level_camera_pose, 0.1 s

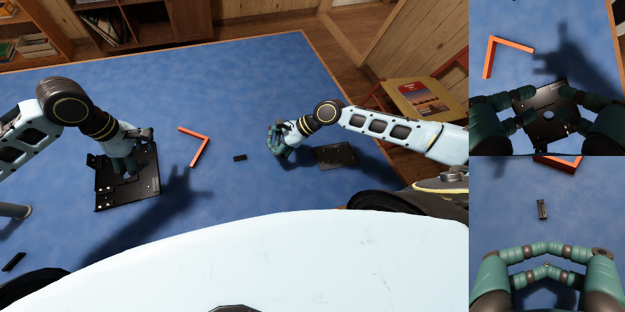R 123 557 307, -60 80 -5, -8 0 100, 0, tips 19 -5 108, 19 6 108, -19 5 108, -19 -5 108. L -244 454 216, 20 98 -2, -11 0 -99, 26, tips 19 21 109, 19 -21 109, -19 -21 109, -19 21 109. Base. Camera 1364, 0 90 44, 100 0 0
R531639327440580495492500600000t500500500i500500500m500500500r500500500 L439613304520598498489500401026t500500500i500500500m500500500r500500500 B500500500

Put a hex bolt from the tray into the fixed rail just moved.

R522640326436575486480500598000t500505496i500492494m500494495r500506495 Lt500499500
